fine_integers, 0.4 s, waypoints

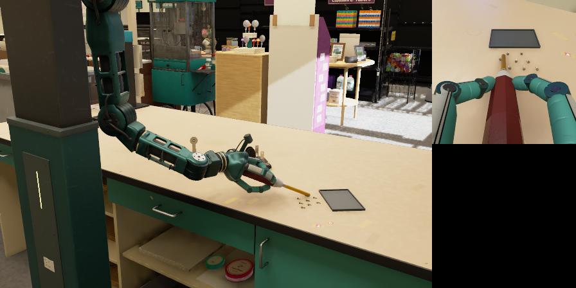R 364 -351 58, 57 -68 -45, -81 -38 -44, 24, tips 0 -21 151, 18 11 151, -16 9 151. Base. Camera -717 -969 543, 76 58 -28, 60 -80 -1
36444,-35114,5826,19387,-16300,15265,2398,0,-2130,15099,1842,1064,15099,-1585,915,15111,0,0,0

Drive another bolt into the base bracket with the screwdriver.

37211,-35959,5677,19369,-16302,15310,953,-100,473,13614,136,-1240,13788,399,-1276,13433,-1,0,1
